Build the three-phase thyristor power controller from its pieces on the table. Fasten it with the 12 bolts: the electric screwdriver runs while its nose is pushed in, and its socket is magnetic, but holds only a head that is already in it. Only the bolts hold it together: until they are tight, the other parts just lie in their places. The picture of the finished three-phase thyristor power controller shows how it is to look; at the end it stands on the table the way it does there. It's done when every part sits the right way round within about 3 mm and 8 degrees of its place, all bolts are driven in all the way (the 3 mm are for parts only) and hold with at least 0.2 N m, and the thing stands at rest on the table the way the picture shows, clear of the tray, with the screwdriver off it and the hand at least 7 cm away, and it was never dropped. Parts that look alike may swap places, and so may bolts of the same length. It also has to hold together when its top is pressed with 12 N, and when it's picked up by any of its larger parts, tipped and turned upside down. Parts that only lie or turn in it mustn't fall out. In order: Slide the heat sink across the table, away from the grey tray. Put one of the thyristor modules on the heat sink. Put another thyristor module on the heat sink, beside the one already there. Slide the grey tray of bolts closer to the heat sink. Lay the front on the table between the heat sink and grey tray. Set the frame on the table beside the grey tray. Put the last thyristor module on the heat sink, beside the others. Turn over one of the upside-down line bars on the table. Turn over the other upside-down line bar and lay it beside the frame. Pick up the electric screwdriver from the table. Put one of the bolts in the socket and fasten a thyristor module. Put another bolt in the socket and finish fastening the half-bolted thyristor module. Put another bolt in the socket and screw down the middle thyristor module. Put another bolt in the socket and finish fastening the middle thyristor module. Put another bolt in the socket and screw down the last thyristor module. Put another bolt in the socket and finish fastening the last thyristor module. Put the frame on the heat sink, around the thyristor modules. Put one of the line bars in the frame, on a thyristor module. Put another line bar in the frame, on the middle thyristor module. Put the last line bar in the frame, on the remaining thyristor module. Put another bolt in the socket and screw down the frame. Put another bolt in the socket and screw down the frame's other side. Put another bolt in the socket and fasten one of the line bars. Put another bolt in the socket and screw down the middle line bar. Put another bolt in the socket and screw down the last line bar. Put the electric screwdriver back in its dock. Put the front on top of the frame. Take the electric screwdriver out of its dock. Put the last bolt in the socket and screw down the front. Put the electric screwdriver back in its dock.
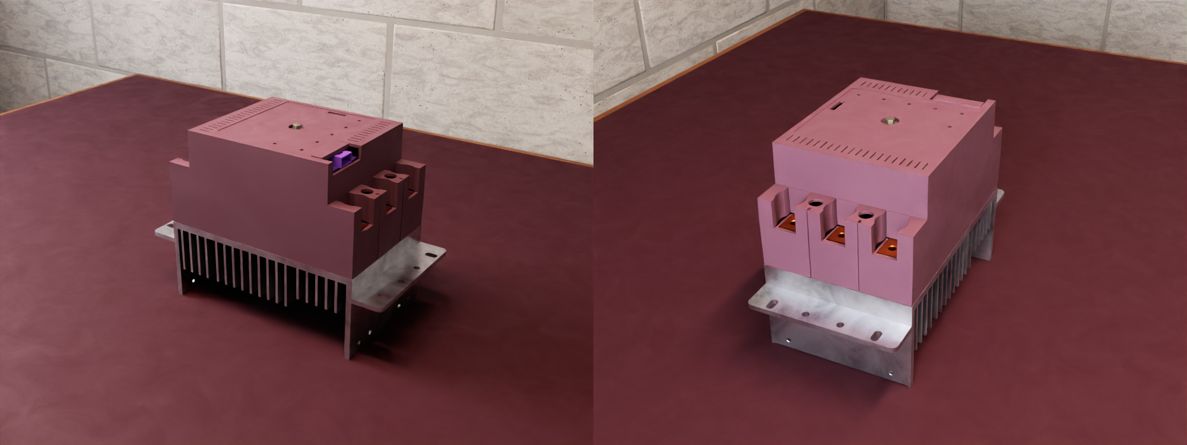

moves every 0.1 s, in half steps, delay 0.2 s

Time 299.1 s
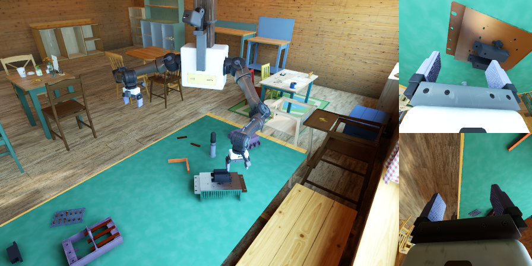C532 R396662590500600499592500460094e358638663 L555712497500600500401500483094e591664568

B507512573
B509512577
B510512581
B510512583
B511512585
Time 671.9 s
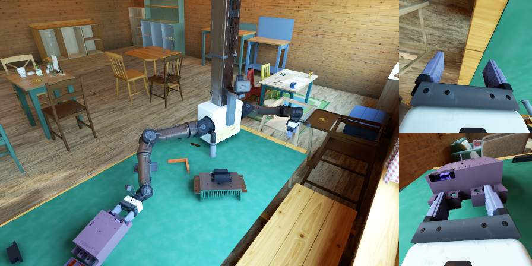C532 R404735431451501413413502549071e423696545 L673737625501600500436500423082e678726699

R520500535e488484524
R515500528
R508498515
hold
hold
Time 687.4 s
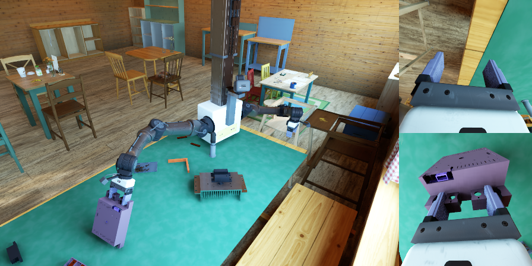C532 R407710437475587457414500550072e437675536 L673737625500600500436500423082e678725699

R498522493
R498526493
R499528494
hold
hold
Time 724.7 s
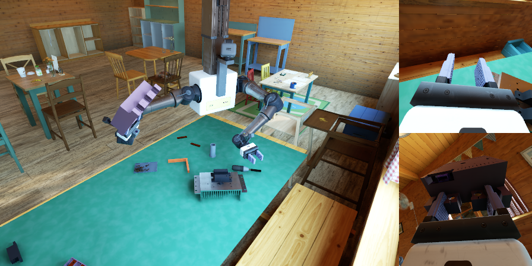C532 R430616459538422450457533416071e402662562 L583708510547509412412510454044e616656587

R610500524483470517500 L497480510482500472500e505526504
R609494531483472517500e537518465 L497476513480498471500e503522503
R608496533482472516500 L494480516480498471500e502522501
R608500535482472516500e541520464 L493484518482498472500e503524503
R605492543480472517500 L496476520482496472500e506518505
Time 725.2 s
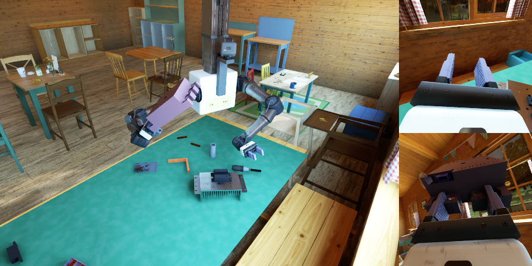C532 R459616465560424475478514403071e410667553 L583701512545483412416524452044e617661588

R602492546481472520500 L495478522482494472500e505518504
R601500547481474520500 L491484526482494472500e505522504
R600500552481474520500 L493482530482494472500e506520505
R597498555478474521500 L494482532479494472500e503518505
R596498556476474522500 L490488531479492472500e500520503
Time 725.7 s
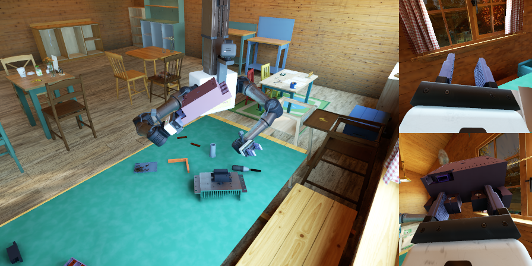C532 R489616478577436509505493400071e420670544 L581696518540455420427538443044e618667589

R594500559475474524500 L486488533480492473500e500522503
R594504562475476526500 L485490534482490475500e511534512
R593504567471476528500 L488488537479490475500e519546518
R592510568470476530500 L488492539479488475500e521552522
R587510567469478531500 L486492543479488475500e518548522
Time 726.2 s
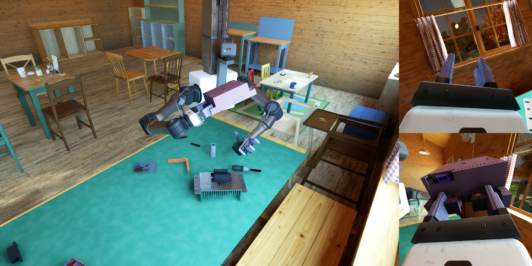C532 R512616492583457537530477407071e431665536 L579692526532435431440543432044e620673591

R580510564466480532500 L483494543479488475500e513540519
R577516567462480533500 L483498543479488475500e510538519
R580520569459482536500 L481500544478488476500e509536518
R579524568454484540500 L482500547478488476500e507532516
R574528561450488542500 L481504544479488478500e505528512
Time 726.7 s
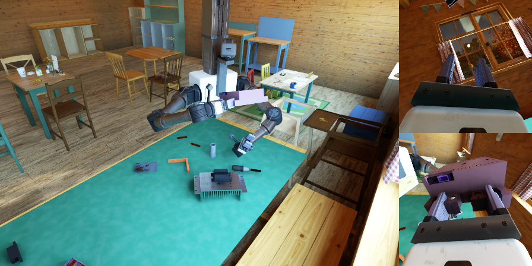C532 R537620511578503562559464428071e445655529 L574691538521416449460540418044e624685596

R565524556446492541500 L485496534483490483500e505514509
R557522550445496538500 L489490522487494487500e505508507
R551516539444500536500 L495482509491496492500
R544512531443502534500 L498478499495498496500e509500505
R535506524451502527500 L499478494
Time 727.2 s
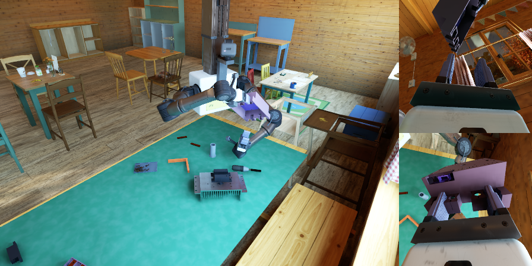C532 R555627527560560553580462453072e460638527 L570690548510407465474531409044e626690599

R526504516465502520500 L501484496e509506508
R514502509481502510500 L501490496
hold
R498498499501500498500
hold
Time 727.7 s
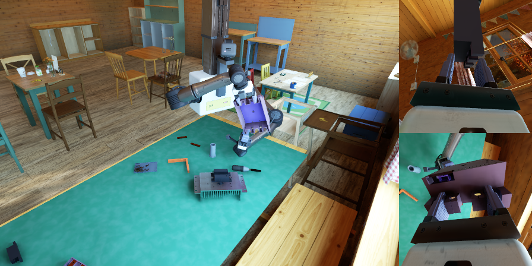C532 R563630532543587523587466465071e470624530 L570685548508406467475530408044e628691600

hold
R501498498501500498500
hold
L500500500
R500498500501500498500
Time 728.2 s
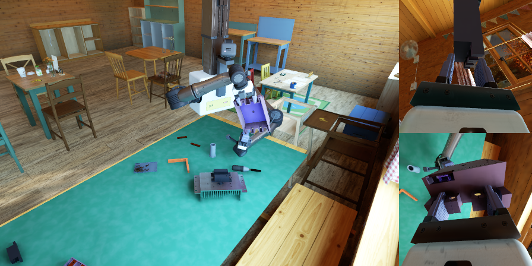C532 R563630532543587524587466465071e470624530 L570685548508406467475530408044e628690600

hold
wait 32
L499494494497500500500
L499488486496502502500e494506501
L498478475492504504500e490512500
L500472466489504504500e484516497
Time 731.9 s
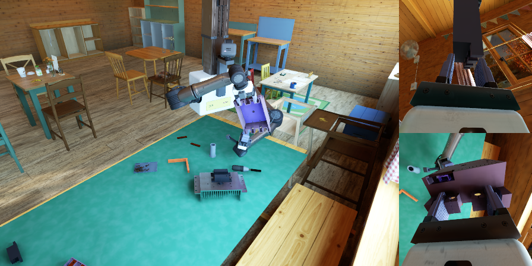C532 R563630532543587524587466465071e470624530 L570685547508406468475529408044e628690600

R500498500 L498468465488504505500e480516496
L498468467489504504500e480516496
L498466475490504502500e487510497
L503464484
L502464491e501496498
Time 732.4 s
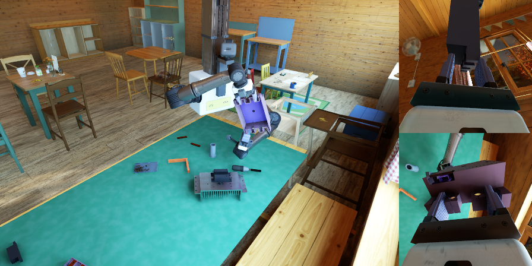C532 R563627532545587522587464465072e470623530 L570679539510403476471520406044e623695600

L504466495496500505460
L501470496495500503460
L500472497495500503460
hold
L501470498495500503465
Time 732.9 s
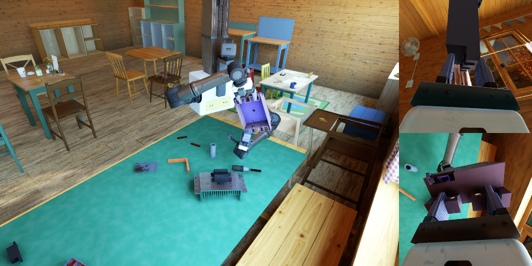C532 R563626532546586522586463465071e469623531 L570678538510404476470521407039e623697601

hold
hold
L503472497495500503500
R505532504
hold
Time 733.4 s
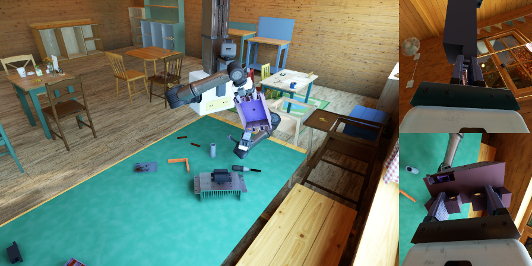C532 R563625532546586523586463465072e469623531 L570678538510403476470520407013e623697601

hold
hold
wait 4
L499474494499500502540
L499474494499500502540
L502474494499500502540
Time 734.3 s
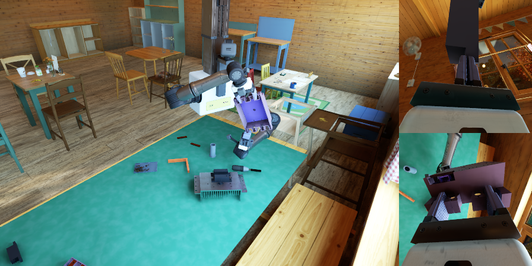C532 R563625532548585522585461465071e469623531 L570678538511403477470518406003e623697601

L502476494499500502540
L502476494500500500540
L501474493500500500533
hold
hold
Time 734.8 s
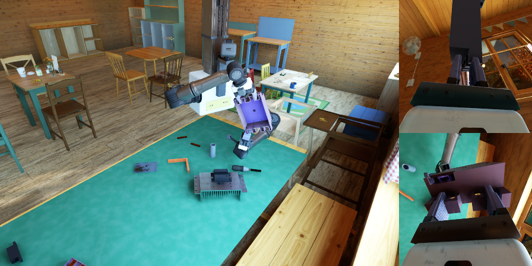C532 R563626531547586520585461465072e469623531 L570678538511403477470519407024e623697601

hold
hold
L503478497
L500496503e495510503
L499518507e489534514
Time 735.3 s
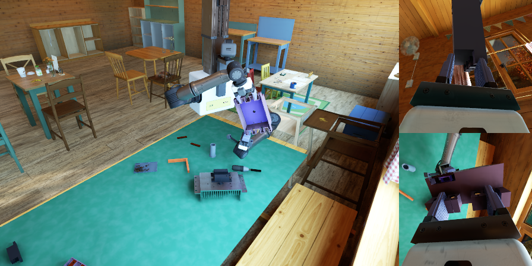C532 R563626531547586520585461466072e469623531 L570678538510404475470520407044e623697601

L495536512e481554523
L494548511e477562528
L495540509
hold
hold
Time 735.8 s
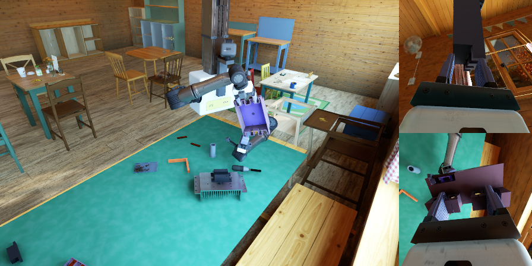C532 R563630532543587524587466465071e470624530 L569686540511403478470518406044e620706605

hold
hold
hold
hold
hold
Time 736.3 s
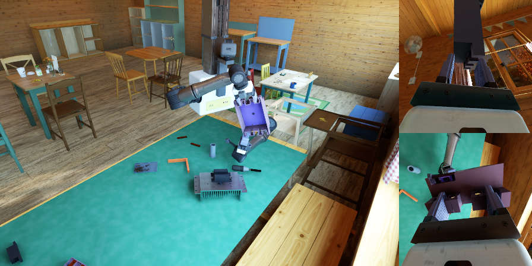C532 R563630532543587524587466465071e470624530 L568686541511403478470518406044e619708606

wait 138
R500496500 L500498497497500500512
R502492504497500500500 L496496489492502504500e479508493
R504488508494502501500 L494490482486504504500
R504486508493502502500 L494488479485506506500e462506487
R505484509494502501500 L494486479485506506500
R505484512494502501500 L493488481488504505500e462504487
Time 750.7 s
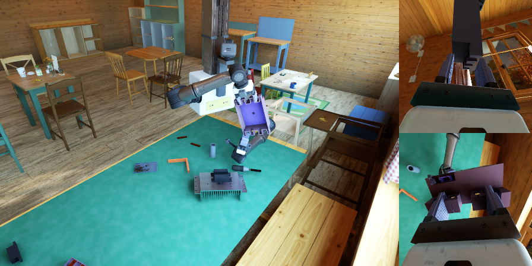C532 R564629533543587523587466465071e471623531 L568686539512403481469514406046e616709604

R505484512494502501500 L493486481488504505500
R505484512493502502500 L493486481485506506500e459500484
R504486511494502501500 L494488482486506504500
R502490507 L496494489
R500496503500500500500
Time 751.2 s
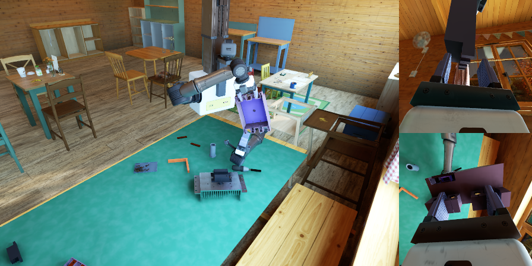C532 R565625536542589517587466465071e473619532 L566682534516402494464500407056e605709600

hold
L503500500
hold
hold
hold
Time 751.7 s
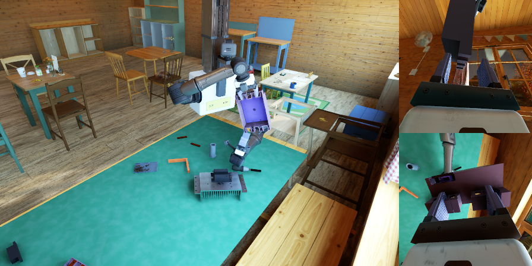C532 R565624537541590515587466465071e473618533 L566681532518402498462495407056e603709599

hold
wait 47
L503490500e498506506
L504476501500498500500e502510510
L507468501
L510468500501498498500
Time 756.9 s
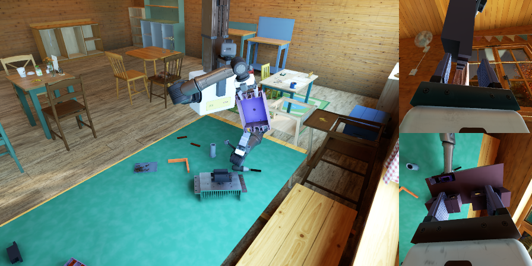C532 R565624537541590515587466465071e473618533 L566680532518402498462495407056e603709599

L508470499
L506476499
L503480500
L503484500
L503490500
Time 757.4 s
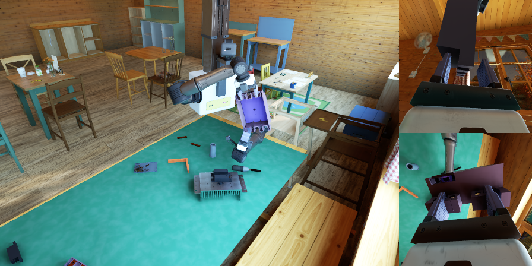C532 R565624537541590515587466465071e473618532 L568673533517402498464496407056e606708600

hold
hold
L500500500500498500460
L500500500500498500460
L500500500500500500460
hold
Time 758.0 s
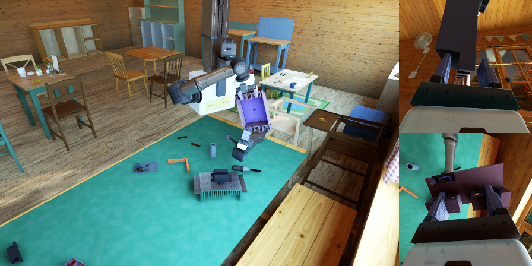C532 R565624537541590515587466465071e473618532 L568671533517402498464496407056e607707600

hold
L501500498500500500460
L501498498500500500460
hold
hold
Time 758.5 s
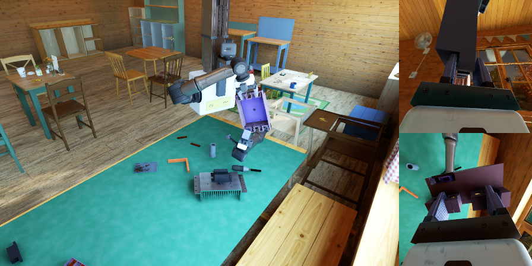C532 R565624537541590515587466465071e473618532 L568671533517402497464496407031e607708600

L500500500
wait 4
R501500498501502498500
hold
R500500500500502500514
R500500500500502500511
hold
R497492497
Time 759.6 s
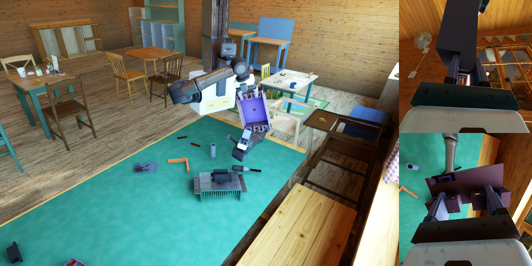C532 R565624537541590515587466465071e473618533 L568671533517402497463496407026e607708600

R493484496
R488474493
R485466493
R482460493
R482462493
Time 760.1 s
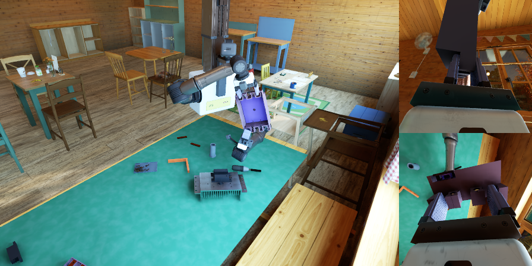C532 R564621536541590515587466465082e473617533 L568671533517402498464496407026e607708600

R485468493
R489474494
R494484498
R498494499
hold
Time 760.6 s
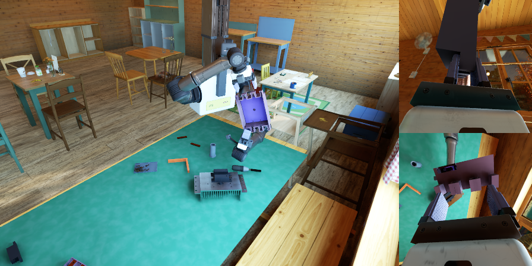C532 R560612535541590515587466465082e472613535 L568671533517402498464496407026e607708600

hold
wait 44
L500500500
L498512499
L496524502
L495518512
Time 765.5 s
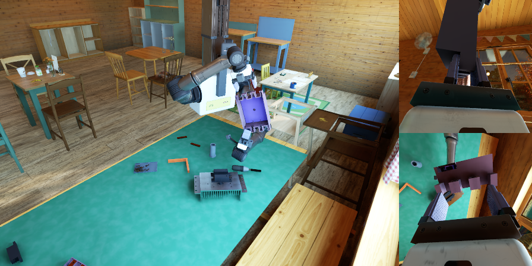C532 R560611534541590515587466465082e472613535 L568671533517402498464496407026e607708600

L498500524
L504470539
L508446550
L508432556
L508428556
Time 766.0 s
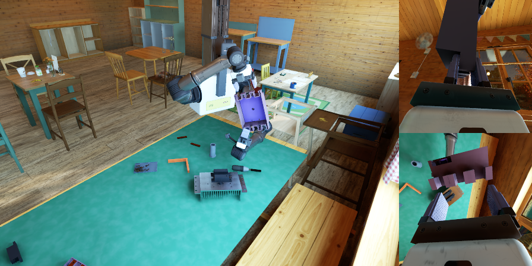C532 R560611534541590515587466465082e472613535 L568670539517402497464496407026e610710603

L507426555
L507430555
R500500500 L506442549
L505456538
L503474521
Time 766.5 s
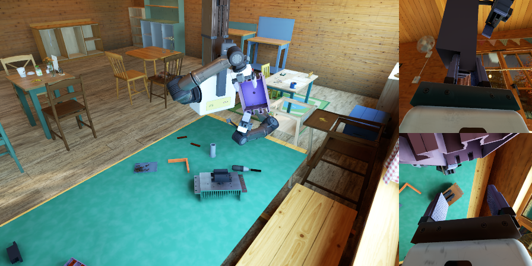C532 R560611534541590515587466465082e472613535 L570652554517402497464496407026e622708607

hold
hold
hold
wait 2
B500500497
B500500493
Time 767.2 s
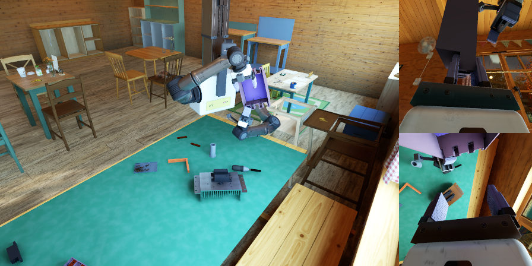C532 R560611535541590515587466465082e472613535 L570648557517402498464496407026e625707609

B501501488
B501501483
B501500478
B501500474
B502501470
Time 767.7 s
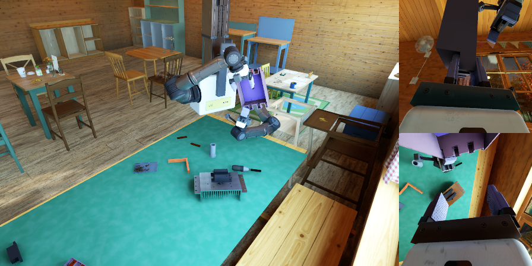C532 R556611533542590513586466462082e469613536 L568648556517402497461496408026e624707605

B502501465
B503501461
B503502456
B503502452
B504502448
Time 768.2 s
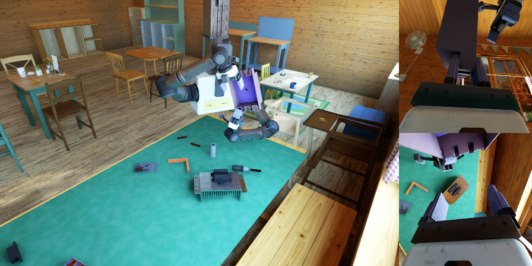C532 R541611529543590508580466451082e456613543 L555648550517402495449496414026e618707593

B504503445
B504503441
B505503437
B506505434
B506506430
